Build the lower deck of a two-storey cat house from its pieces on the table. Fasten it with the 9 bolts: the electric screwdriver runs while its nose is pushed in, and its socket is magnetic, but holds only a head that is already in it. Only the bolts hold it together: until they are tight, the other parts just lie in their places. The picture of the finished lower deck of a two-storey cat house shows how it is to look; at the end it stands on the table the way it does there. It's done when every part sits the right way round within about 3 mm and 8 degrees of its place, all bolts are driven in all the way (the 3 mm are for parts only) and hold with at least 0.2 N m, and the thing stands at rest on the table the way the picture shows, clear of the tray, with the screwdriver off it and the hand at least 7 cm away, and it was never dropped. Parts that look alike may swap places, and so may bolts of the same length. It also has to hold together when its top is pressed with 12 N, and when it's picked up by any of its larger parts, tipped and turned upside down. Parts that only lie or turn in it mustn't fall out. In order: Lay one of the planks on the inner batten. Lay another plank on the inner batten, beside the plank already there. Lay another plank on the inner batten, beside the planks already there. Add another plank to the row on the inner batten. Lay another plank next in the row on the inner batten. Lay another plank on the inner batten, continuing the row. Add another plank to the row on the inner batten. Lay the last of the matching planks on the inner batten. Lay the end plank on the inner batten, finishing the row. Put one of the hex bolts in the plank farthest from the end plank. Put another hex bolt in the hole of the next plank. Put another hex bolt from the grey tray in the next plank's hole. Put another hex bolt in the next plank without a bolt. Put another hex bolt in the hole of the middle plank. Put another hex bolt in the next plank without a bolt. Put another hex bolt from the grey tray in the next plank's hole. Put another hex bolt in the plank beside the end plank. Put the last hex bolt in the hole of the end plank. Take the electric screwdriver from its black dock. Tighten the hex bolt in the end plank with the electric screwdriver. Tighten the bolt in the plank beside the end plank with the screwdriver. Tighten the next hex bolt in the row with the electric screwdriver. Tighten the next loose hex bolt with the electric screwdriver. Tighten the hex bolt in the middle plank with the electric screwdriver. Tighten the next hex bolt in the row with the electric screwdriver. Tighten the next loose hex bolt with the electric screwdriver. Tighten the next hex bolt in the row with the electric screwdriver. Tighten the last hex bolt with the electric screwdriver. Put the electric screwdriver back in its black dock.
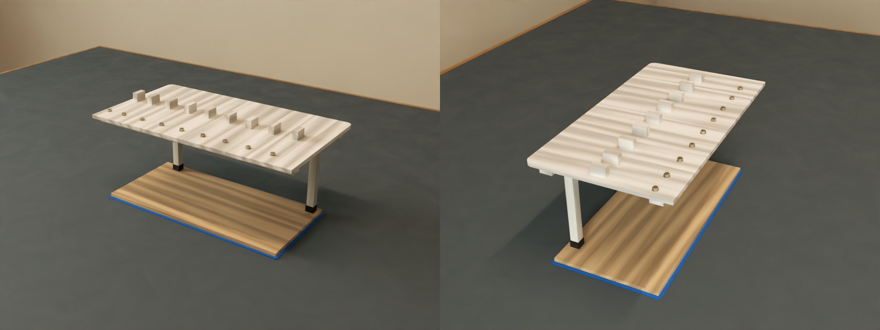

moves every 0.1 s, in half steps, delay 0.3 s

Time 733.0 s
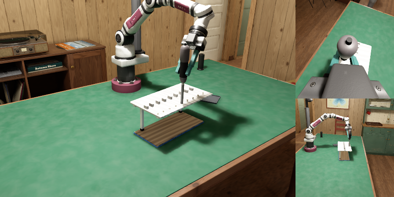C524 R531577476464576446417500556029

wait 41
R500504500
R500496500
R500490500
R500486498
R500480500
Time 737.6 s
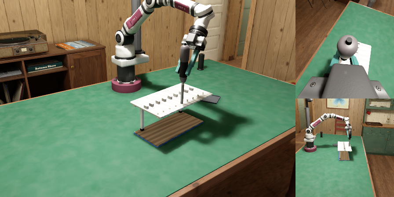C524 R531577477463576447418500557029

R504482504
R509486509
R516490514
R518494518
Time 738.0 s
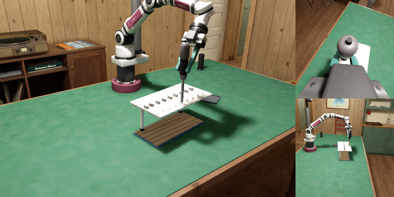C524 R531574477463576447418500557029

R520498520
R520502518
R516504514
R511504509
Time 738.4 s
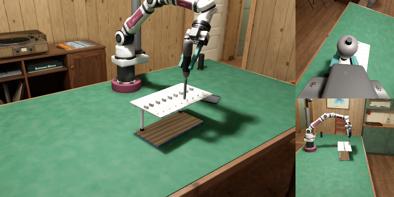C524 R534573480463576446418500557029

R504502504
R500504500
hold
R500502500
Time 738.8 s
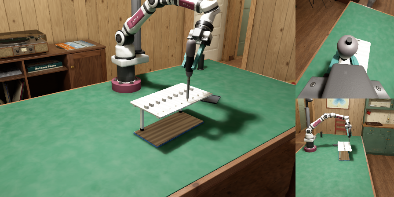C524 R537574482463576447418500557029

R500502502
R500504502
R500504500
R500506500
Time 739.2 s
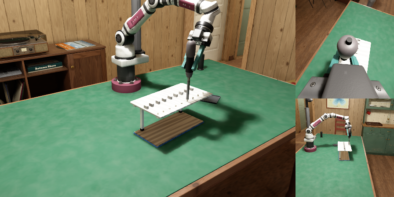C524 R537575482463576447418500557029

R500508500
R500510500
hold
hold
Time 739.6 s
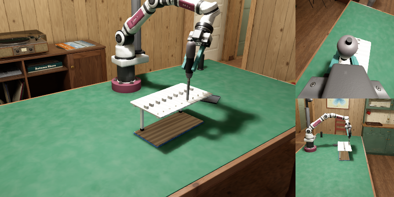C524 R537575482463576447418500557029

hold
R500506500
hold
R500506500
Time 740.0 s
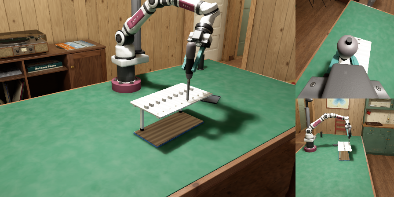C524 R537576482463576447418500557029

hold
R498506500
hold
R498506498
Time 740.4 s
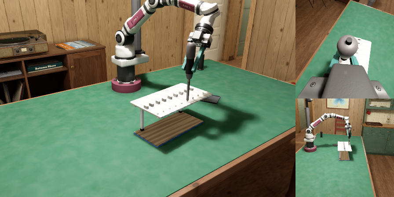C524 R537576482463576447418500557029

R500508498
hold
hold
hold
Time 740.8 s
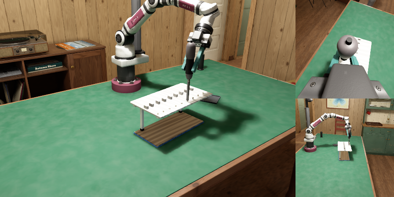C524 R537576482463576447418500557029

hold
R500508500
hold
hold
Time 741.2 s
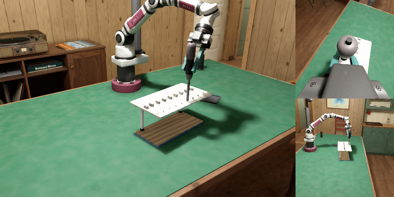C524 R537576482463576447418500557029

hold
R498508498
hold
hold
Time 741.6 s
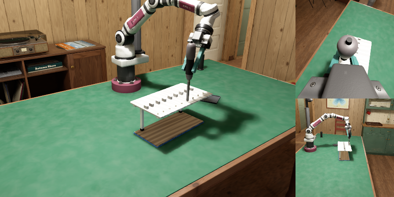C524 R537577482463576446418500557029

hold
R500508498
hold
hold
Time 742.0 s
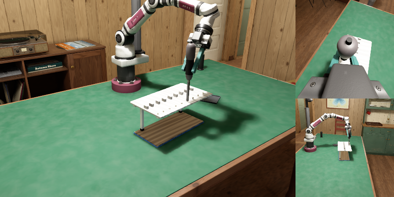C524 R537577482463576447418500557029

hold
hold
R500508498
hold
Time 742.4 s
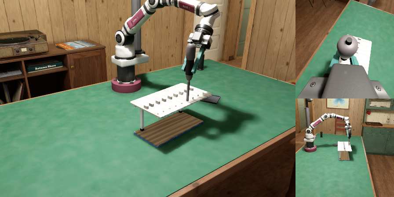C524 R537577482463576447418500557029

hold
R498508500
hold
hold
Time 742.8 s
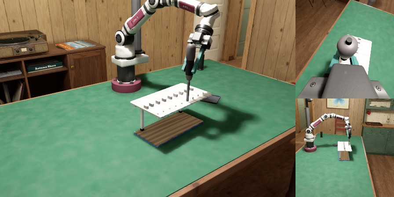C524 R537577482463576447418500557029

hold
hold
hold
hold
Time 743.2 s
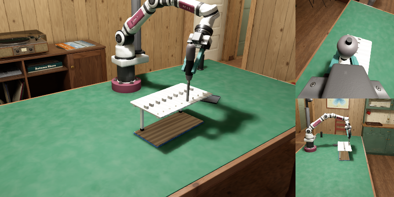C524 R537577482463576447418500557029

hold
hold
hold
hold
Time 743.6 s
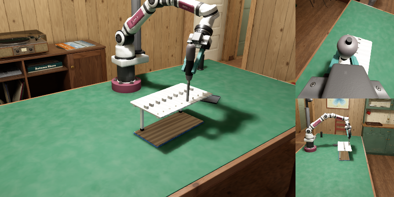C524 R537577482464576446417500556030

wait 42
R500498500
R500490500
R500486498
R500482500
R502480504
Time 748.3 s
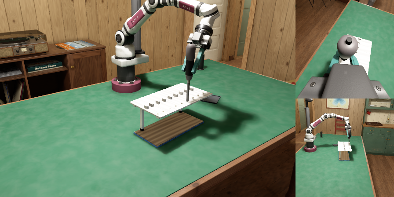C524 R537577482463576447418500557030

R509484507
R513490513
R518494516
R522498520
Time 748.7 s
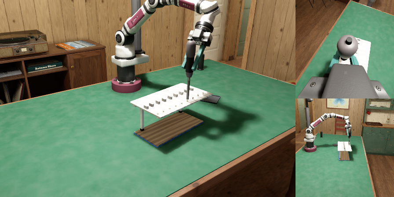C524 R537574483463576447418500557030

R522500520
R516502514
R511504509
R505506506
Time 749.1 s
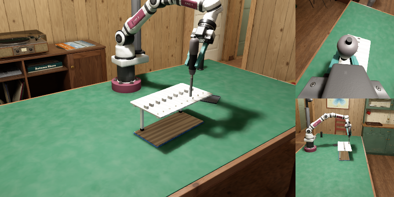C524 R541573486463576447418500557030

R502504502
R500502500
R500504500
hold
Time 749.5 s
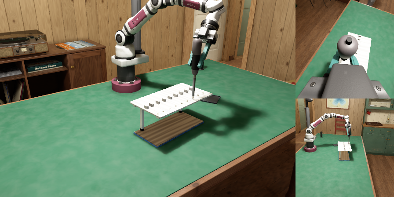C524 R543574488463576447418500557030

R500502502
R500504500
R500506500
R498510500
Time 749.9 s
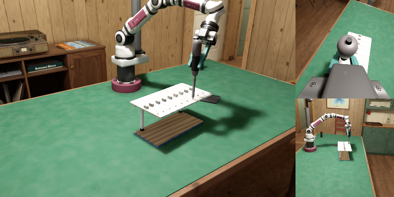C524 R543575488463576447418500557030

R498510500
hold
R500508500
hold
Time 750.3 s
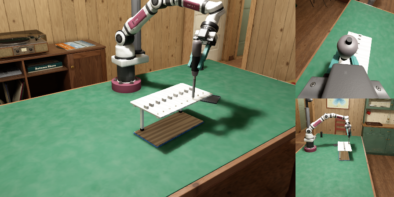C524 R543575488463576446418500557030

hold
hold
hold
R500506498
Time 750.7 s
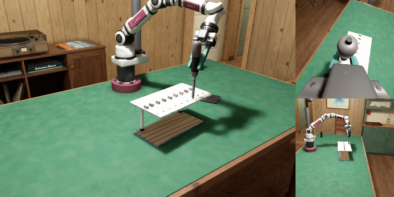C524 R543576488463576447418500557030

hold
R500506500498500500500
R498506500
hold
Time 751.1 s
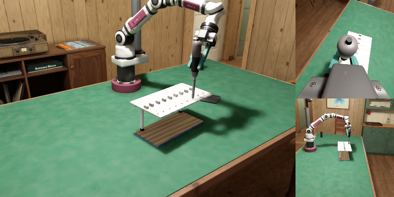C524 R543576488463576447418500557030

R500506498
R500508498
hold
hold
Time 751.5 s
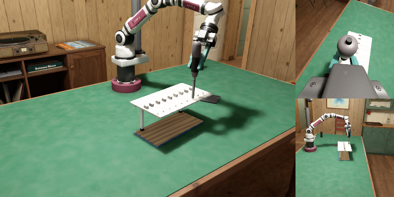C524 R543576488463576446418501557030

hold
hold
R500508498
hold
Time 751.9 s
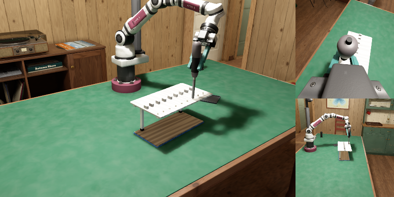C524 R543577488463576446418500557030

hold
hold
hold
R498508498
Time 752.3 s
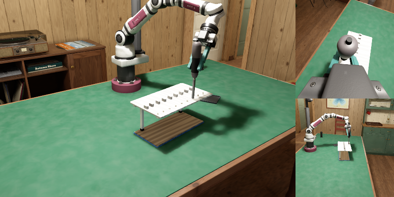C524 R543577488463576446418500557030

hold
hold
R500508498
hold
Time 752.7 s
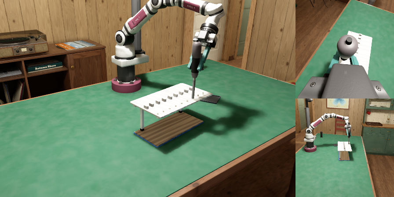C524 R543577488463576446418500557030

hold
hold
hold
hold
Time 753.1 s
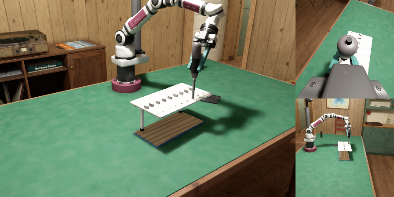C524 R543577488463576446418500557030

R498508498
hold
hold
hold
